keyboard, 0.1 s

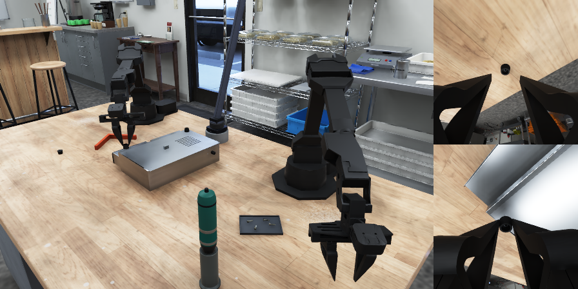R -328 475 1069, 4 97 -24, 100 -2 10, 18. L 249 525 504, -3 96 -26, 100 2 -5, 40. Camera 587, -1 41 91, 100 2 0

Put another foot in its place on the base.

R> x3 L> d1
